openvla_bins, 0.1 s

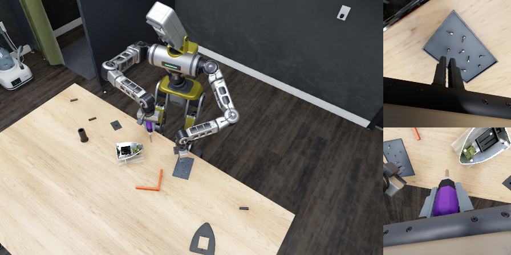R -226 0 1575, -4 64 77, -98 -16 8, 32. L -60 183 1693, -5 64 77, 27 75 -61, 6. Base. Camera 2222, 5 -64 -76

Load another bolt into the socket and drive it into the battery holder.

128 128 128 128 128 128 51 128 132 134 127 130 130 19 128 128 128
